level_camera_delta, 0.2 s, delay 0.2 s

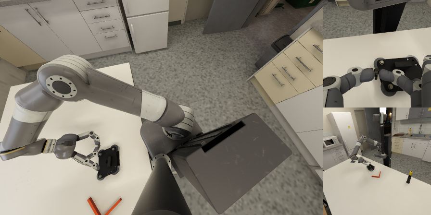R -343 624 24, 73 68 2, 4 0 -100, 7, tips 0 -17 158, 30 105 172, 0 13 160, -30 95 176. Base. Head -30 68. Camera 757, 0 93 37, 100 0 0

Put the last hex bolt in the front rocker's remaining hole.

R529496467505441489493t500505497i500503498m500492496r500500500 B500500500
